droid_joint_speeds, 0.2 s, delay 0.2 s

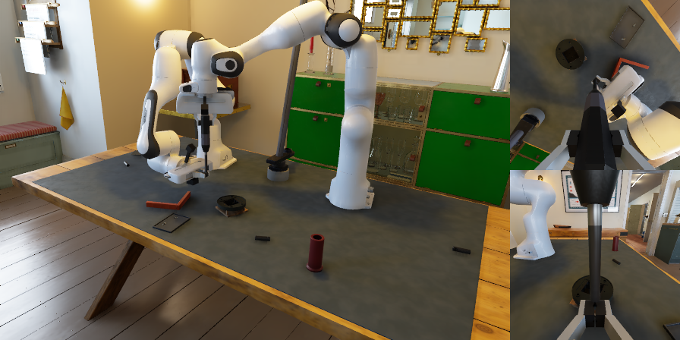R joints 11 27 -3 148 99 90 5, 399 -102 116, 0 100 0, 100 0 0, 1. L joints 74 4 -22 116 2 61 92, 399 -91 323, 0 -1 -100, 64 -76 1, 32. Camera 1394 772 633, -79 -51 -35, -55 83 3

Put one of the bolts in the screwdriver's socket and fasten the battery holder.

[-0.01, 0.06, 0.00, -0.04, 0.00, 0.01, -0.02, 1.00, 0.00, 0.00, 0.00, 0.00, 0.00, 0.00, 0.00, 0.99]
